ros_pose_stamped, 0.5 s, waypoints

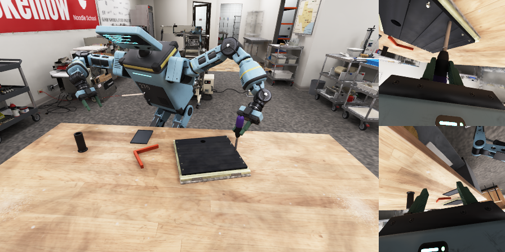R 438 -181 114, 0 62 -79, -100 0 0, 70. L 261 711 147, 76 -21 -62, 26 97 -1, 29. Base. Camera 1051 961 594, -73 -49 -47, -56 83 1
right_pose: {position: {x: 0.4378, y: -0.1806, z: 0.1143}, orientation: {x: -0.667, y: 0.670, z: 0.231, w: 0.231}}
right_gripper: {position: 0.0698}
left_pose: {position: {x: 0.2610, y: 0.7111, z: 0.1472}, orientation: {x: 0.115, y: 0.893, z: -0.060, w: 0.430}}
left_gripper: {position: 0.0293}
base: {forward: 0.0000, left: 0.0000, turn_left: 0.000}

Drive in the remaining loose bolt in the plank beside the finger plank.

right_pose: {position: {x: 0.4380, y: -0.1800, z: 0.1143}, orientation: {x: -0.667, y: 0.670, z: 0.231, w: 0.231}}
left_pose: {position: {x: 0.2585, y: 0.7094, z: 0.1676}, orientation: {x: 0.116, y: 0.895, z: -0.060, w: 0.426}}
left_gripper: {position: 0.0000}
